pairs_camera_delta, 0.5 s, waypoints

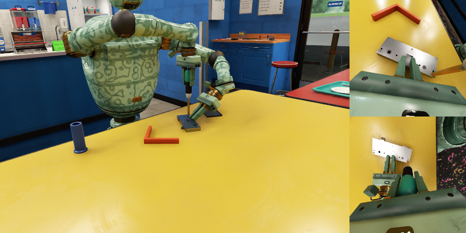R 63 -154 1104, 3 94 34, -65 -24 72, 34. L 85 2 1081, -69 71 -10, -43 -30 85, 12. Base. Camera 411, -3 -94 -35

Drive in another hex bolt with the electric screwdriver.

R: position x=-5 y=-28 z=-25 rotation rx=+0.0 ry=-0.1 rz=+0.2 grip=-9 | L: position x=+0 y=+2 z=+1 rotation rx=+0.2 ry=+0.1 rz=-0.2
